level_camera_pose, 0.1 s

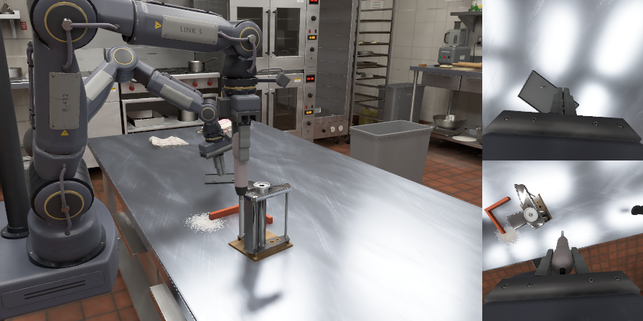R -2 240 833, 0 100 -1, 29 -1 -96, 35. L -72 476 1403, 16 98 8, -79 18 -58, 2. Base. Camera 529, 0 30 96, 100 0 0
R500560458500600499529499404035 L482619601516598508421518442002 B500500500

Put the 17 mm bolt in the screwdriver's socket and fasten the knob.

R500560458500600499529499404025 L483618594525596513416528454000
